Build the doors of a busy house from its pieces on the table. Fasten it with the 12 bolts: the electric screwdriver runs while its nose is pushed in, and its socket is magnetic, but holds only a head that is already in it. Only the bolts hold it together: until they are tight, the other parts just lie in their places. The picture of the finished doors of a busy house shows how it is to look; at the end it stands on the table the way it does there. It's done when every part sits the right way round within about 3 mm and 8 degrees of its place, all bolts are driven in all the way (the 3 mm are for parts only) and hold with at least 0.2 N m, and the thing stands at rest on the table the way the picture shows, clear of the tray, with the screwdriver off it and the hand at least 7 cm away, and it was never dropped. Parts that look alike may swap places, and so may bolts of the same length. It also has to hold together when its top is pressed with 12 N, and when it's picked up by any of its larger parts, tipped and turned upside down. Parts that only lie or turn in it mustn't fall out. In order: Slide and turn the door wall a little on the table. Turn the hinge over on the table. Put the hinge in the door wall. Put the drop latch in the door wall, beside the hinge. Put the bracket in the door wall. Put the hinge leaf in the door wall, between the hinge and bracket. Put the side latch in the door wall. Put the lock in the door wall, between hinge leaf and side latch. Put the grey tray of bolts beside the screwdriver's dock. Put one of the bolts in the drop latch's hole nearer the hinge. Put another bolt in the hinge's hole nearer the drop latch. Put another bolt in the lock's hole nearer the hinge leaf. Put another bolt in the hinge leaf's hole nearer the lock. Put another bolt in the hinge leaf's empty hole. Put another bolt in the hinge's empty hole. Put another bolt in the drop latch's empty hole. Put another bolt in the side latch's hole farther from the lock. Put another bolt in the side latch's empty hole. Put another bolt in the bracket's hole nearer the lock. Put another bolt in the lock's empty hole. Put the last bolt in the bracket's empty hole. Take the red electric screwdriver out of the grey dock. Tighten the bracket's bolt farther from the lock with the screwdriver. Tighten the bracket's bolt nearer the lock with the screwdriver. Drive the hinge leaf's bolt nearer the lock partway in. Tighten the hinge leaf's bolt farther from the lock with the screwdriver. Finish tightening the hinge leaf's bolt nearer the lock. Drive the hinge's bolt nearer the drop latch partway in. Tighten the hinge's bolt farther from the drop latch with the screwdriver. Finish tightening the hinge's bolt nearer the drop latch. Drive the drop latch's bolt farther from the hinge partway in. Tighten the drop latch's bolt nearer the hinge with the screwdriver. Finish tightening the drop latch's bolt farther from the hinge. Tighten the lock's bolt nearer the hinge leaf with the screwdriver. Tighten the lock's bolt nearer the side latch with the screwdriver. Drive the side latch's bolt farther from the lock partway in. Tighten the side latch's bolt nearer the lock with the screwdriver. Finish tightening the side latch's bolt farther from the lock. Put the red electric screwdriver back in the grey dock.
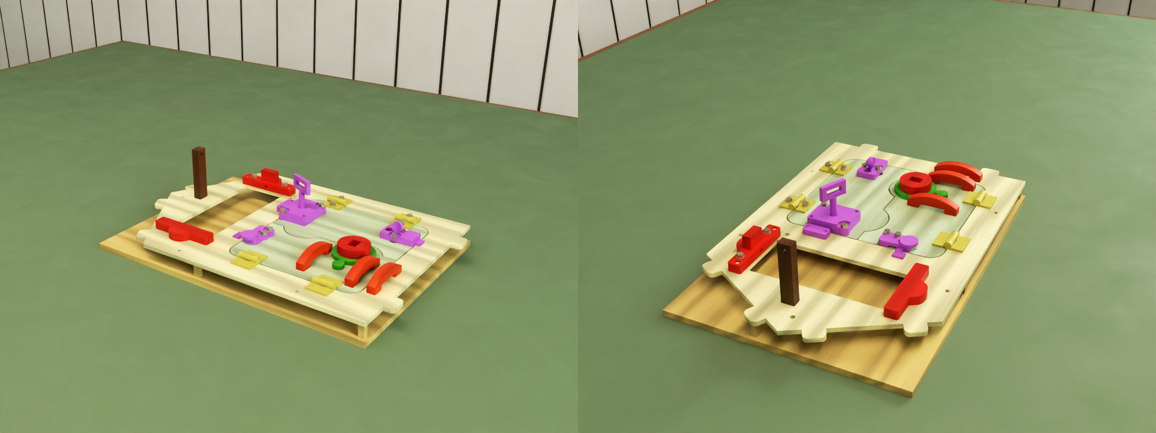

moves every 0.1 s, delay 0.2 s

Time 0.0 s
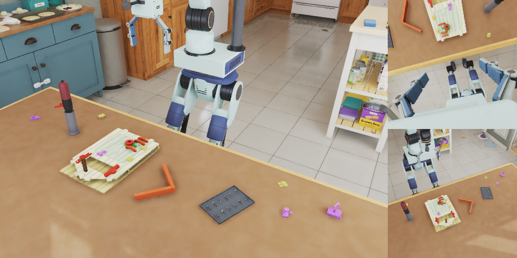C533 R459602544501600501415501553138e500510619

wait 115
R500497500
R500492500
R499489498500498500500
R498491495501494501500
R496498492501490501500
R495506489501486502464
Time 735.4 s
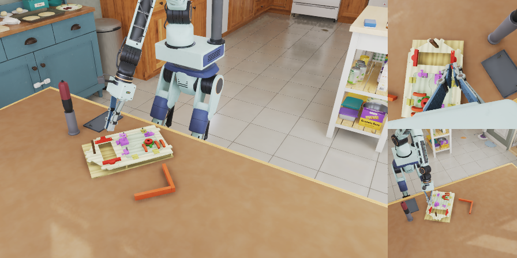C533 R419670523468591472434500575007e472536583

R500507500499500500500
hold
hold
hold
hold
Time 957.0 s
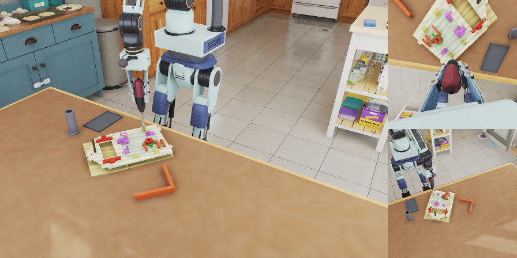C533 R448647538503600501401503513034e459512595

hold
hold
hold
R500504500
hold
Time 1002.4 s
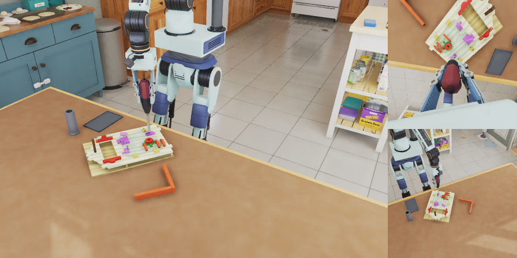C533 R455642527503600501401503513034e464514591

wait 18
R501500500
R501503500
R500504500
R500504501
R500503501
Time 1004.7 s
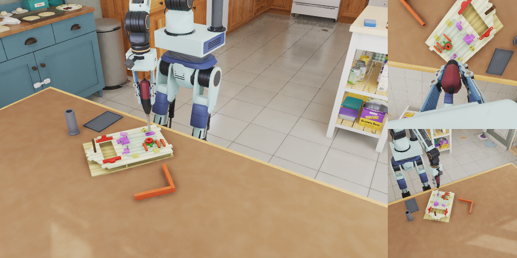C533 R455644527503600501401503513034e464515590

R500503500
R500504500
hold
hold
hold
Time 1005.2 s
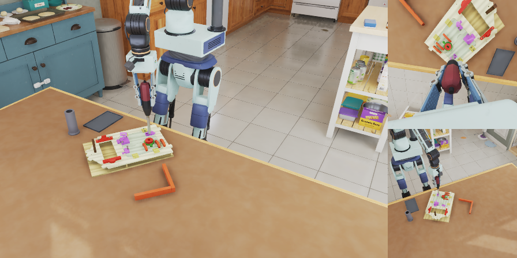C533 R455645527503600501401503513034e464515590

R500503500
hold
hold
R500503500
hold
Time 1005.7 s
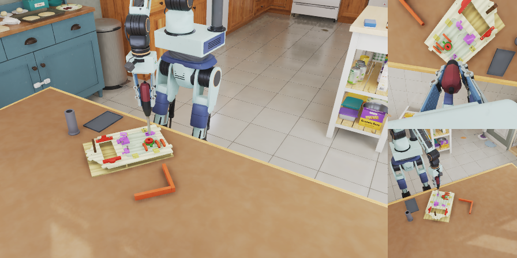C533 R455645527503600501401503513034e464515590

hold
R500503501
hold
R500503500
R500503500
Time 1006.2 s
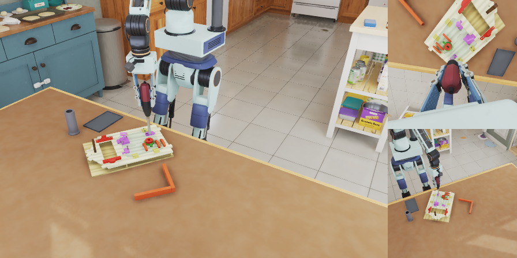C533 R455646527503600501401503513034e464515590

hold
R501504500
hold
R500503500
hold
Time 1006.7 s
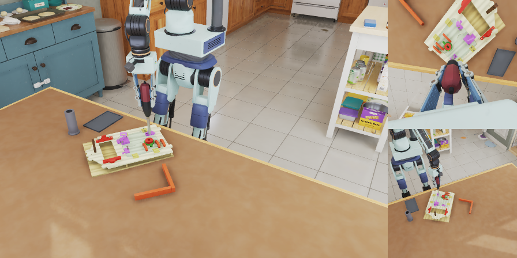C533 R455646528503600501401503513034e464516589

hold
R500504500
hold
hold
hold
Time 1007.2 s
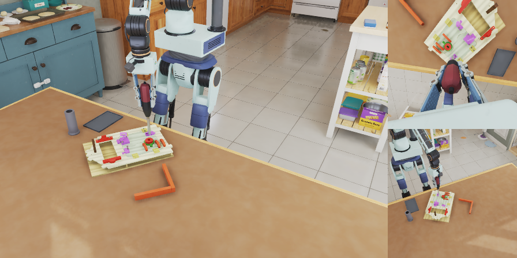C533 R455646527503600501401503513034e464516589

hold
hold
R500504501
hold
hold
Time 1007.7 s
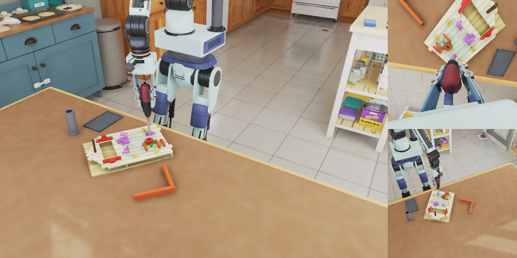C533 R455646527503600502401503513034e464516589

R500503500
hold
hold
R500504500
hold
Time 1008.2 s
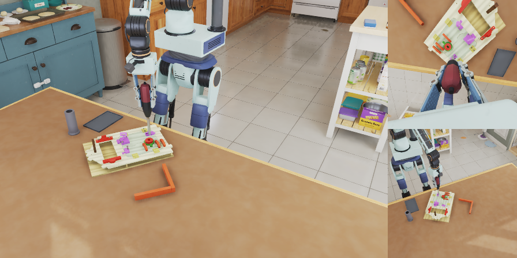C533 R455647528503600501401503513034e464516589

hold
hold
hold
hold
hold
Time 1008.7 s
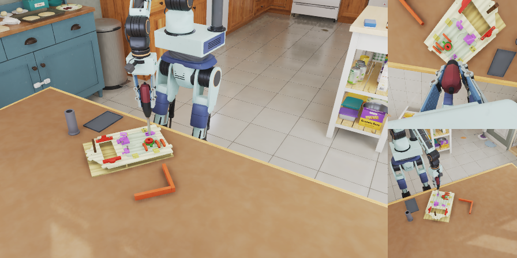C533 R455647528503600501401503513034e464516589

hold
hold
R500502500
R500487500500498500500
R501466500500495500500
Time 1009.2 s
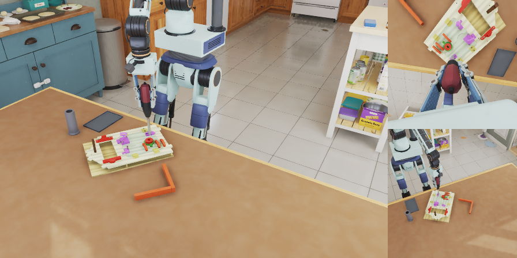C533 R455647528503600501401503513034e464516589

R501465500
R500482500500498500500
R499497499500499500500
hold
hold
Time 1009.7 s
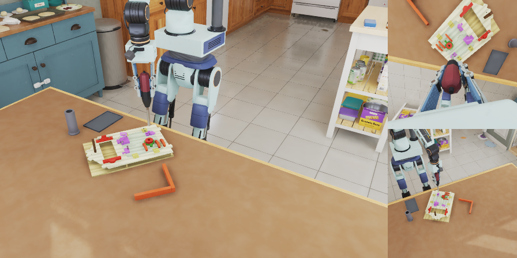C533 R455636527503600502400503508034e465511595

hold
hold
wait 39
R499499500
R495498499
R488498498500501500500
